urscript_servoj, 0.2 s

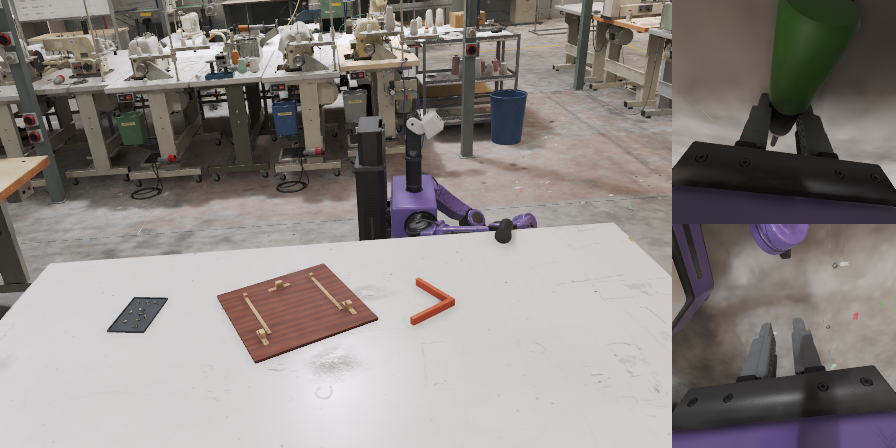R joints 105 30 66 105 75 84 -56, 461 -79 361, 0 0 -100, 98 21 0, 22. L joints 57 -1 54 45 47 79 -50, 460 128 17, 5 45 -89, -99 11 0, 31. Torso joints 201. Base. Camera 0 -2097 1562, -11 90 -43, 99 9 -7
servoj([1.8390, 0.5291, 1.1453, 1.8344, 1.3116, 1.4686, -0.9760]) # right
rq_move(194) # right
servoj([1.0008, -0.0240, 0.9471, 0.7830, 0.8162, 1.3799, -0.8672]) # left
rq_move(171) # left
set_torso([0.201])
set_base([0.000, 0.000, 0.0000])

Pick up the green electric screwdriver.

servoj([1.8396, 0.5282, 1.1456, 1.8338, 1.3118, 1.4694, -0.9760]) # right
servoj([1.0120, -0.0165, 0.9452, 0.8049, 0.8145, 1.3865, -0.8609]) # left
rq_move(255) # left
set_base([0.000, 0.000, -0.0006])
